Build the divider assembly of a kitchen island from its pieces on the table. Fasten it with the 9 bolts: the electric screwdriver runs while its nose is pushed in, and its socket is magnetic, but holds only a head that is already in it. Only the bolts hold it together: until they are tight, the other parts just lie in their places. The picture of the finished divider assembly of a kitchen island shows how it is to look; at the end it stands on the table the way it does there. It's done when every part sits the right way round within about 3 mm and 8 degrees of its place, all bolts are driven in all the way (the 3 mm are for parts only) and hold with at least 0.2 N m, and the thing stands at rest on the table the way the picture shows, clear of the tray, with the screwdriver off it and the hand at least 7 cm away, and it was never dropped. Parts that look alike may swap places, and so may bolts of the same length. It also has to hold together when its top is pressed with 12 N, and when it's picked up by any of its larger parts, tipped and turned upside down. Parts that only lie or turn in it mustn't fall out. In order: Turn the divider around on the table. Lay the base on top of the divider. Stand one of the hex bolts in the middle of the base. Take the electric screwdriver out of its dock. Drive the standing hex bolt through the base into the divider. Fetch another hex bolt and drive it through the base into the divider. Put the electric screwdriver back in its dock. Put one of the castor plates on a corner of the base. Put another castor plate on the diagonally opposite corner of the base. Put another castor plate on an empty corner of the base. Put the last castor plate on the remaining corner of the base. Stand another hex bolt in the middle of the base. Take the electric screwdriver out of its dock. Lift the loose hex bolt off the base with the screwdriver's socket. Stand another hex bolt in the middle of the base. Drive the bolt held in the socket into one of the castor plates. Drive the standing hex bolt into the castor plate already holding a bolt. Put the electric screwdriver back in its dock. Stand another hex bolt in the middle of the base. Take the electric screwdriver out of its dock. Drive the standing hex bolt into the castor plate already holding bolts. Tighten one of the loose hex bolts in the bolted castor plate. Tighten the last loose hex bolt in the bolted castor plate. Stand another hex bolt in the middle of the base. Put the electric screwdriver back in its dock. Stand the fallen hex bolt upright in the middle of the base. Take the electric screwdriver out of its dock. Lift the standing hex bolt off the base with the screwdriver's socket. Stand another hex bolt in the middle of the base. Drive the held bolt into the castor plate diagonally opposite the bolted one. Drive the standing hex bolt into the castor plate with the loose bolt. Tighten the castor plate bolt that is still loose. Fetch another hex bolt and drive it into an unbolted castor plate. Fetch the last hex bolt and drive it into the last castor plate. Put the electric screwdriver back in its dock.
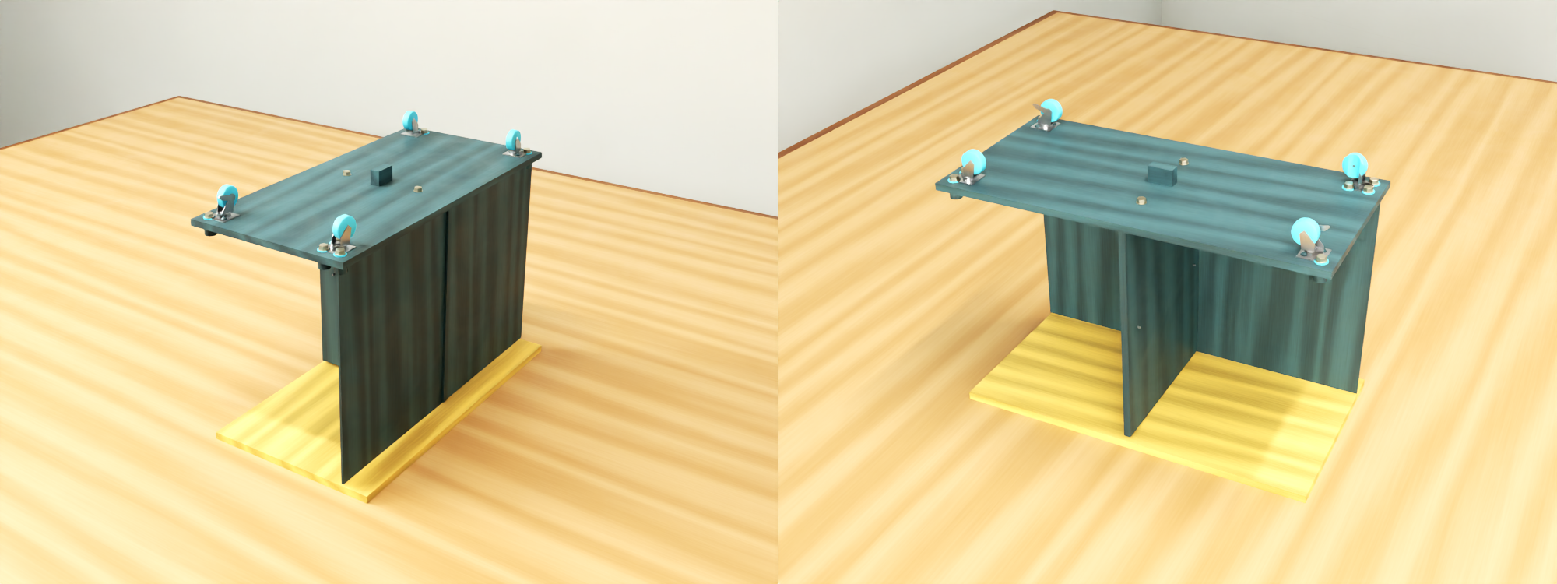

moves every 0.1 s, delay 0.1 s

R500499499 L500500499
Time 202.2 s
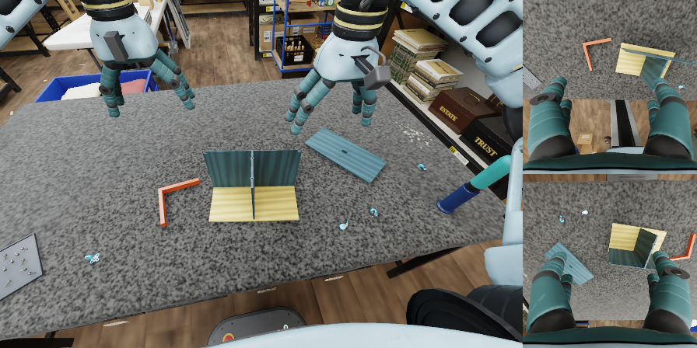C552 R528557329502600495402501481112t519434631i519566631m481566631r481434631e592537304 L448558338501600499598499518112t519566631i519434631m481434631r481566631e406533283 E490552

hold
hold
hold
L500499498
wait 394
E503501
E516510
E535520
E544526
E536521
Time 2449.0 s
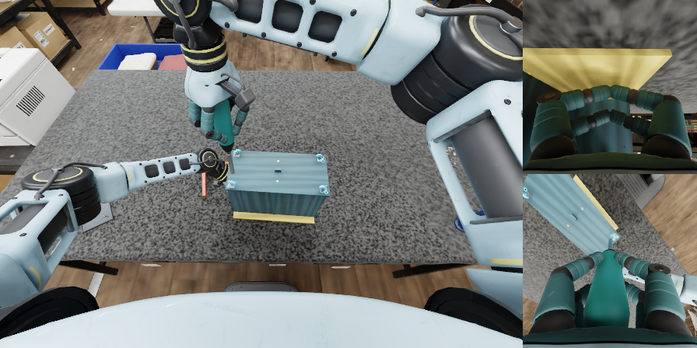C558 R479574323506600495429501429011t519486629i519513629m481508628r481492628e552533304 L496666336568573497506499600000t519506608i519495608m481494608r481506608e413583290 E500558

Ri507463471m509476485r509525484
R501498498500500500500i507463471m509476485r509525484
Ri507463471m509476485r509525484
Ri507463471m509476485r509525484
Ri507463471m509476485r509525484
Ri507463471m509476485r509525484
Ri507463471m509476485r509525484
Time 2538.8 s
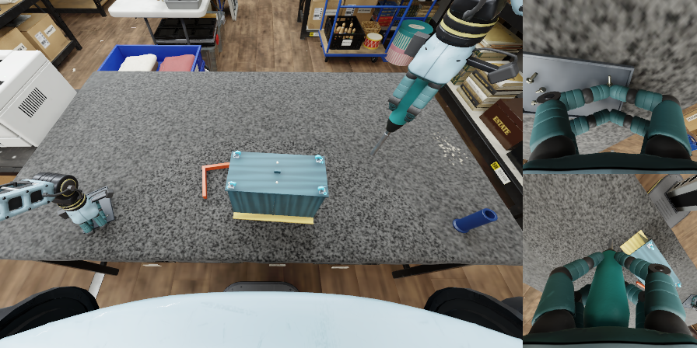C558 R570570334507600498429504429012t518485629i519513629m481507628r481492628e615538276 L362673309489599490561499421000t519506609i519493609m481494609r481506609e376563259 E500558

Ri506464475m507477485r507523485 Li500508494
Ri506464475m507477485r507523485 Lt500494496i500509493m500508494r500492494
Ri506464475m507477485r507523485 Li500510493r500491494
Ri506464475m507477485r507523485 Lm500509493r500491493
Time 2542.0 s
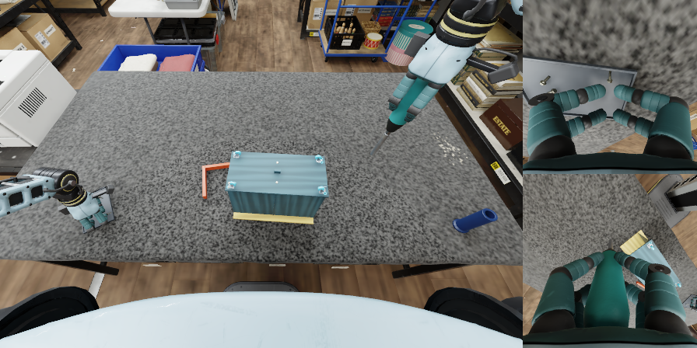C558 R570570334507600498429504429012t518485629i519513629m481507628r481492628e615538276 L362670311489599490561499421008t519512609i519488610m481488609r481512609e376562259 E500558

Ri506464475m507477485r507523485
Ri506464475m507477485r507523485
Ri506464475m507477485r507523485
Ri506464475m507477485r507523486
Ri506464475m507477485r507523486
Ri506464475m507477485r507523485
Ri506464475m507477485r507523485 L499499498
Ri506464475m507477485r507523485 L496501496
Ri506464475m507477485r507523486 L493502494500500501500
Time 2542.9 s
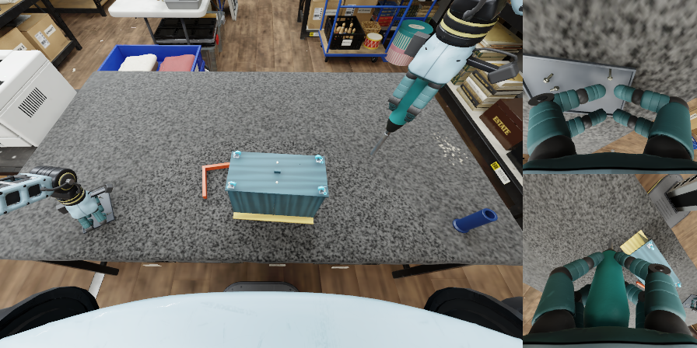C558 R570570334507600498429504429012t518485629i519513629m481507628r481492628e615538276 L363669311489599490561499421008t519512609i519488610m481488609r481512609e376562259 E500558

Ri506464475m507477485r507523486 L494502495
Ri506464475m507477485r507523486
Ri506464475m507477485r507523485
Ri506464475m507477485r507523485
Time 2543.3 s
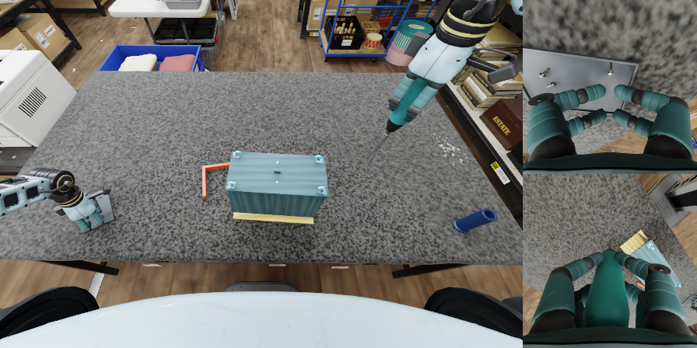C558 R570570334507600498429504429012t518485629i519513629m481507628r481492628e615538276 L361670310488599490561499421008t519512609i519488610m481488609r481512609e376562258 E500558

Ri506464475m507477485r507523485
Ri506464475m507477485r507523486
Ri506464475m507477485r507523486
Ri506464475m507477485r507523486
Ri506464475m507477485r507523485
Ri506464475m507477485r507523485
Ri506464475m507477485r507523485
Ri506464475m507477485r507523486
Ri506464475m507477485r507523486
Ri506464475m507477485r507523486
Ri506464475m507477485r507523485
Ri506464475m507477485r507523485
Ri506464475m507477485r507523486
Ri506464475m507477485r507523486
Ri506464475m507477485r507523486
Ri506464475m507477485r507523485
Ri506464475m507477485r507523485
Ri506464475m507477485r507523486
Ri506464475m507477485r507523486
Ri506464475m507477485r507523486
Ri506464475m507477485r507523485
Ri506464475m507477485r507523485
Ri506464475m507477485r507523486
Ri506464475m507477485r507523486
Ri506464475m507477485r507523486
Ri506464475m507477485r507523485
Ri506464475m507477485r507523485
Ri506464475m507477485r507523486
Ri506464475m507477485r507523486
Ri506464475m507477485r507523486
Ri506464475m507477485r507523485
Ri506464475m507477485r507523485
Ri506464475m507477485r507523486
Ri506464475m507477485r507523486
Ri506464475m507477485r507523486
Ri506464475m507477485r507523486
Ri506464475m507477485r507523485
Ri506464475m507477485r507523485
Ri506464475m507477485r507523486
Ri506464475m507477485r507523486
Ri506464475m507477485r507523486
Ri506464475m507477485r507523486
Ri506464475m507477485r507523486
Ri506464475m507477485r507523486
Ri506464475m507477485r507523486
Ri506464475m507477485r507523485
Ri506464475m507477485r507523485
Ri506464475m507477485r507523486
Ri506464475m507477485r507523486
Ri506464475m507477485r507523486
Ri506464475m507477485r507523486
Ri506464475m507477485r507523486
Ri506464475m507477485r507523486
Ri506464475m507477485r507523486
Ri506464475m507477485r507523486
Ri506464475m507477485r507523486
Ri506464475m507477485r507523486
Ri506464475m507477485r507523485
Ri506464475m507477485r507523485
Ri506464475m507477485r507523486
Ri506464475m507477485r507523486
Ri506464475m507477485r507523486
Ri506464475m507477485r507523486
Ri506464475m507477485r507523486
Ri506464475m507477485r507523486
Ri506464475m507477485r507523486
Ri506464475m507477485r507523486
Ri506464475m507477485r507523486
Ri506464475m507477485r507523486
Ri506464475m507477485r507523485
Ri506464475m507477485r507523485
Ri506464475m507477485r507523486
Ri506464475m507477485r507523486
Ri506464475m507477485r507523486
Ri506464475m507477485r507523486 L501500499
Ri506464475m507477485r507523486 L504502501
Ri506464475m507477485r507523486 L507504503
Ri506464475m507477485r507523486 L507506503499500501500
Ri506464475m507477485r507523486 L505507502
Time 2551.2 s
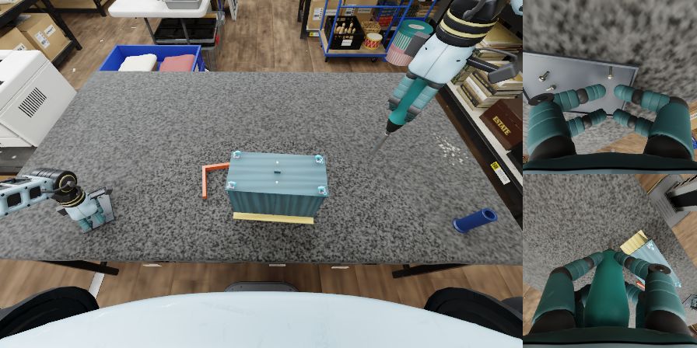C558 R570570334507600498429504429012t518485629i519513629m481507628r481492628e615538276 L362671311488599490561499421008t519512609i519488610m481488609r481512609e376562259 E500558

Ri506464475m507477485r507523486 L502506500
Ri506464475m507477485r507523486 L501505499500499500500
Ri506464475m507477485r507523486 L501503499
Ri506464475m507477485r507523485
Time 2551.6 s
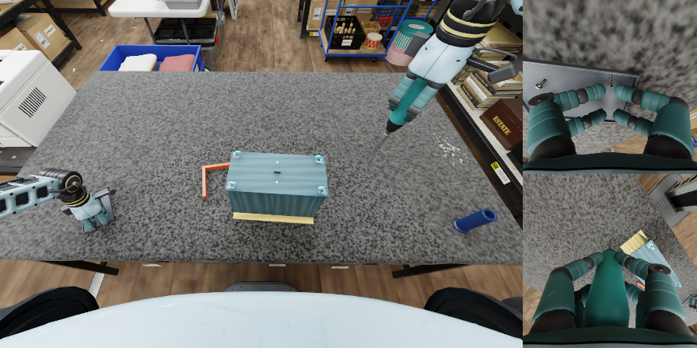C558 R570570334507600498429504429012t518485629i519513629m481507628r481492628e615538276 L362673311487599489561499421008t519512609i519488609m481488609r481512609e377564261 E500558

Ri506464475m507477485r507523485
Ri506464475m507477485r507523486
Ri506464475m507477485r507523486
Ri506464475m507477485r507523486
Ri506464475m507477485r507523486
Ri506464475m507477485r507523486 L500501499
Ri506464475m507477485r507523486
Ri506464475m507477485r507523486 L500502499
Ri506464475m507477485r507523486 Li500500501
Ri506464475m507477485r507523486 Lt500500501
Ri506464475m507477485r507523486
Ri506464475m507477485r507523486
Ri506464475m507477485r507523485 Lt500501501
Ri506464475m507477485r507523485
Ri506464475m507477485r507523486
Ri506465475m507477485r507523486 Lt500501502
Ri506465475m507477485r507523486 Li500499502
Ri506464475m507477485r507523485
Ri506464475m507477485r507523485
Ri506464475m507477485r507523486
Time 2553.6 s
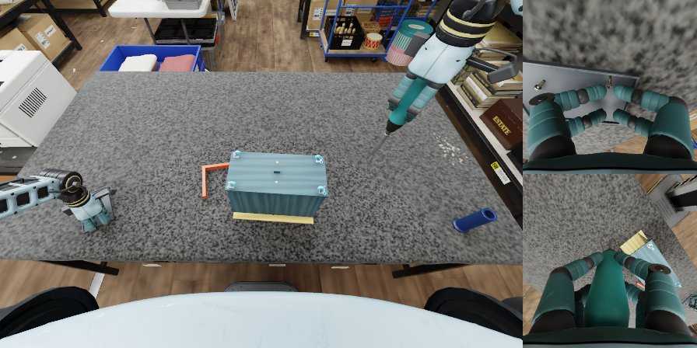C558 R570570334507600498429504429012t518485629i519513629m481507628r481492628e614538276 L362673311488599489561499421007t519512609i519489609m481488609r481512609e377564261 E500558

Ri506465475m507477485r507523486 Lt500502502i500498502
Ri506465475m507477485r507523486
Ri506464475m507477485r507523486
Ri506464475m507477485r507523485
Ri506464475m507477485r507523485
Ri506465475m507477485r507523486
Ri506465475m507477485r507523486 L500501499501501502500
Ri506465475m507477485r507523486 L500499499503501503500t500503502
Ri506464475m507477485r507523485 L500498499504501504500
Ri506464475m507477485r507523485 L500497498504501504500i500498501
Ri506465475m507477485r507523486 L500497498503501503500t500502501
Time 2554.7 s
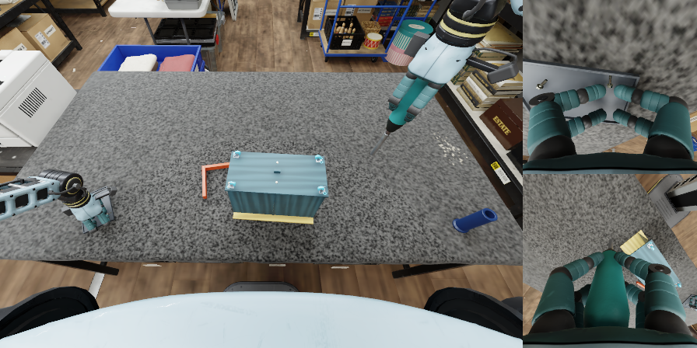C558 R570570334507600498429504429012t518485629i519513629m481507628r481492628e614538276 L362673311486599492561502420009t519512610i519488610m481488609r481512609e377563260 E500558

Ri506465475m507477485r507523486 Li500500499
Ri506465475m507477485r507523486 Lt500499500i500501499
Ri506465475m507477485r507523485 Lt500498499
Ri506465475m507477485r507523485 Li500501499
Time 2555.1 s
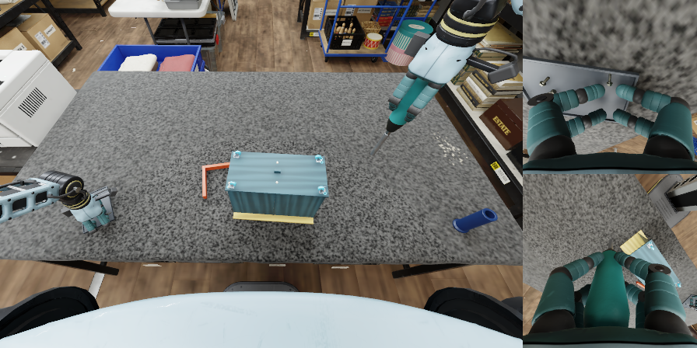C558 R570570334507600498429504429012t518485629i519513629m481507628r481492628e615538276 L362672311483598494560506420010t519513610i519487610m481488609r481512609e376562259 E500558

Ri506465475m507477485r507523486 Lt500499499
Ri506465475m507477485r507523486
Ri506465475m507477485r507523486
Ri506465475m507477485r507523485
Ri506465475m507477485r507523485
Ri506465475m507477485r507523486
Ri506465475m507477485r507523486
Ri506465475m507477485r507523486
Ri506465475m507477485r507523485
Ri506465475m507477485r507523485
Ri506465475m507477485r507523486
Ri506465475m507477485r507523486
Ri506465475m507477485r507523486
Ri506465475m507477485r507523485
Ri506465475m507477485r507523485
Ri506465475m507477485r507523486
Ri506465475m507477485r507523486
Ri506465475m507477485r507523486
Ri506465475m507477485r507523485
Ri506465475m507477485r507523485
Ri506465475m507477485r507523485
Ri506465475m507477485r507523486
Ri506465475m507477485r507523486
Ri506465475m507477485r507523486
Ri506465475m507477485r507523485
Ri506465475m507477485r507523485
Ri506465475m507477485r507523485
Ri506465475m507477485r507523486
Ri506465475m507477485r507523486
Ri506465475m507477485r507523486
Ri506465475m507477485r507523485
Ri506465475m507477485r507523485
Ri506465475m507477485r507523485
Ri506465475m507477485r507523486
Ri506465475m507477485r507523486
Ri506465475m506477485r507523486
Ri506465475m506477485r507523485 L501499499
Ri506465475m506477485r507523485 L501499500
Ri506465475m506477485r507523485
Ri506465475m506477485r507523486 L501499500
Ri506465475m506477485r507523486
Ri506465475m506477485r507523486
Ri506465475m506477485r507523485
Ri506465475m506477485r507523485
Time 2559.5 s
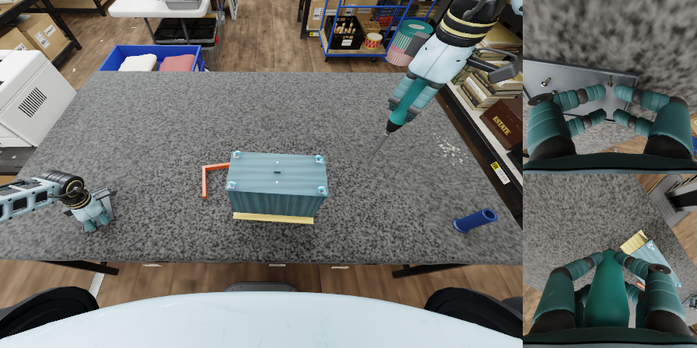C558 R570570334507600498429504429012t518485629i519513629m481507628r481492628e615538276 L363672312483598494560506420008t519512609i519488609m481488609r481512609e376563259 E500558

Ri506465475m506477485r507523485
Ri506465475m506477485r507523486
Ri506465475m506477485r507523486
Ri506465475m506477485r507523486
Ri506465475m506477485r507523485
Ri506465475m506477485r507523485
Ri506465475m506477485r507523485
Ri506465475m506477485r507523486
Ri506465475m506477485r507523486
Ri506465475m506477485r507523486
Ri506465475m506477485r507523485
Ri506465475m506477485r507523485
Ri506465475m506477485r507523485
Ri506465475m506477485r507523486
Ri506465475m506477485r507523486
Ri506465475m506477485r507523486
Ri506465475m506477485r507523485
Ri506465475m506477485r507523485
Ri506465475m506477485r507523485
Ri506465475m506477485r507523486
Ri506465475m506477485r507523486
Ri506465475m506477485r507523486
Ri506465475m506477485r507523485
Ri506465475m506477485r507523485
Ri506465475m506477485r507523485 Lt500496500i500504500m500504500r500496500
Ri506465475m506477485r507523486 Lt500495500i500505500m500505500r500495500
Ri506465475m506477485r507523486 Lt500495500i500505500m500505500r500495500
Ri506465475m506477485r507523486 Lt500495500i500505500m500505500r500495500
Ri506465475m506477485r507523485 Lt500499499i500501499m500501499r500499499
Ri506465475m506477485r507523485 Lt500498498i500503498m500503498r500497498
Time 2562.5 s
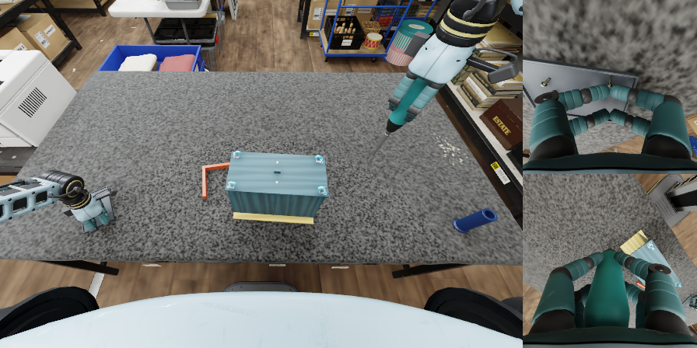C558 R570570334507600498429504429012t518485629i519513629m481507628r481492628e615538276 L363672312483598494560506420000t519507610i519492609m481493609r481507609e376563259 E500558

Ri506465475m506477485r506523485 Lt500498498i500503498m500503498r500497498
Ri506465475m506477485r506523486
Ri506465475m506477485r506523486
Ri506465475m506477485r506523486
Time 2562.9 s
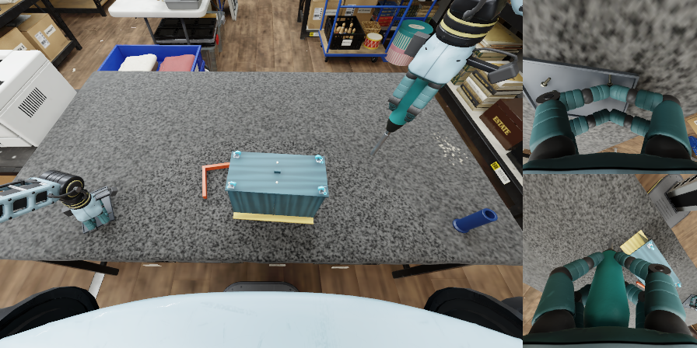C558 R570570334507600498429504429012t518485629i519513629m481507628r481492628e615538276 L363672312483598494560506420000t519506609i519493609m481494609r481506609e376563259 E500558

Ri506465475m506477485r506523485
Ri506465475m506477485r506523485
Ri506465475m506477485r506523485
Ri506465475m506477485r506523486
Ri506465475m506477485r506523486
Ri506465475m506477485r506523485
Ri506465475m506477485r506523485
Ri506465475m506477485r506523485
Ri506465475m506477485r506523486
Ri506465475m506477485r506523486
Ri506465475m506477485r506523486
Ri506465475m506477485r506523485
Ri506465475m506477485r506523485
Ri506465475m506477485r506523485
Ri506465475m506477485r506523486
Ri506465475m506477485r506523486
Ri506465475m506477485r506523485
Ri506465475m506477485r506523485
Ri506465475m506477485r506523485
Ri506465475m506477485r506523486
Ri506465475m506477485r506523486
Ri506465475m506477485r506523486
Ri506465475m506476485r506523485
Ri506465475m506476485r506523485 Lt500497499i500504498m500504498r500496498
Ri506465476m506477485r506523486 Lt500496498i500506496m500506496r500494496
Ri506465476m506477485r506523486
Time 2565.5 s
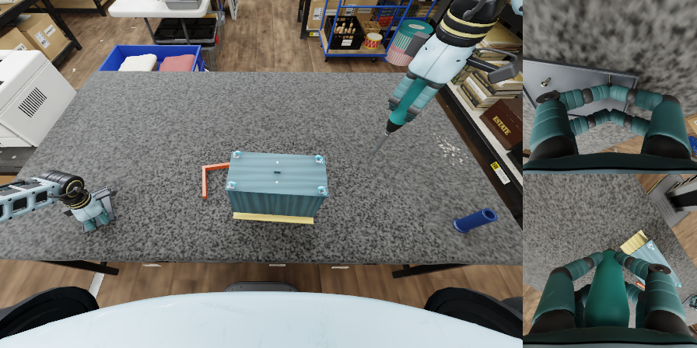C558 R570570334507600498429504429012t518485629i519513629m481507628r481492628e615538276 L363672312483598494560506420000t519506609i519493609m481494609r481506609e376563259 E500558

Ri506465476m506476485r506523486 L500498499t500496497
Ri506465475m506476485r506523485 L500496499m500506496
Ri505465475m506476485r506523485 L500494499
Ri505465476m506476485r506523486 L500491498
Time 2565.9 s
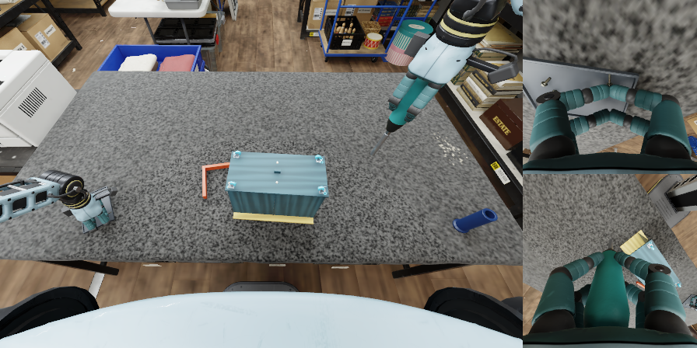C558 R570570334507600498429504429012t518485629i519513629m481507628r481492628e615538276 L363672312483598494560506420000t519506609i519493609m481494609r481506609e376562259 E500558

Ri505465476m506476485r506523486 L497488497
Ri505465476m506476485r506523486 L494486494
Ri505465476m506476485r506523486 L489486491
Ri505465476m506476485r506523486 L486488489
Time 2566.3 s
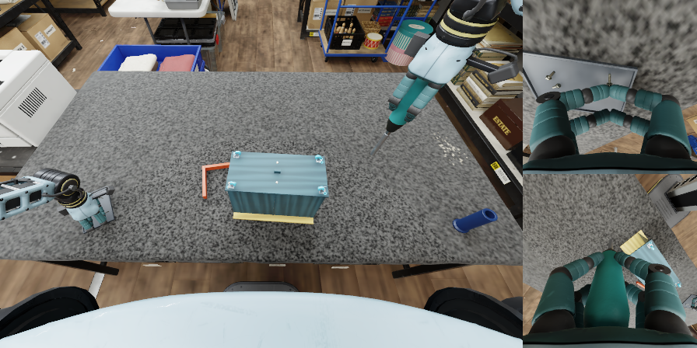C558 R570570334507600498429504429012t518485629i519513629m481507628r481492628e615538276 L362669311483598494560506420000t519506609i519493609m481494609r481506609e375561257 E500558

Ri505465476m506476485r506523486 L489492491
Ri505465476m506476485r506523486
Ri505465476m506476485r506523486
Ri505465476m506476485r506523486
